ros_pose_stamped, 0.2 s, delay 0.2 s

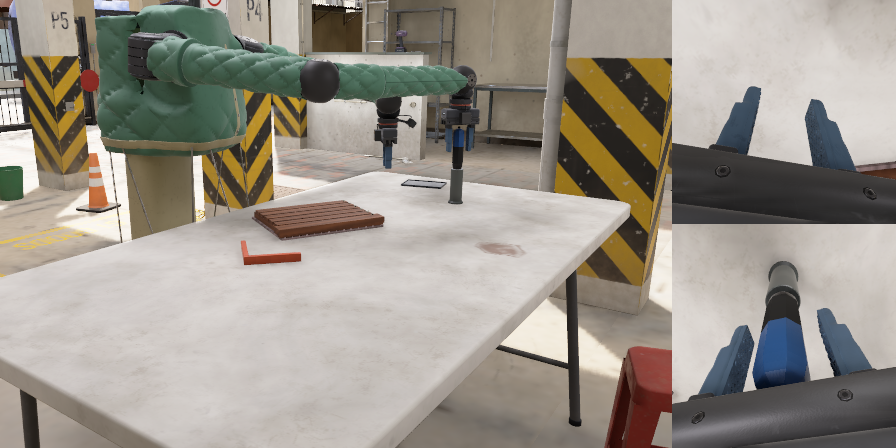R 901 208 179, 0 0 -100, 76 65 0, 56. L 662 209 110, 0 0 -100, 48 -87 0, 40. Base. Camera 1387 -1719 470, -41 87 -27, 90 43 0
right_pose: {position: {x: 0.9011, y: 0.2076, z: 0.1786}, orientation: {x: 0.417, y: 0.909, z: -0.002, w: 0.001}}
right_gripper: {position: 0.0561}
left_pose: {position: {x: 0.6624, y: 0.2091, z: 0.1096}, orientation: {x: 0.968, y: 0.250, z: 0.000, w: 0.002}}
left_gripper: {position: 0.0400}
base: {forward: 0.0000, left: 0.0000, turn_left: 0.000}

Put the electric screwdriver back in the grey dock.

right_pose: {position: {x: 0.9015, y: 0.2076, z: 0.2274}, orientation: {x: 0.417, y: 0.909, z: -0.001, w: 0.001}}
left_pose: {position: {x: 0.6623, y: 0.2092, z: 0.1098}, orientation: {x: 0.968, y: 0.250, z: 0.000, w: 0.003}}
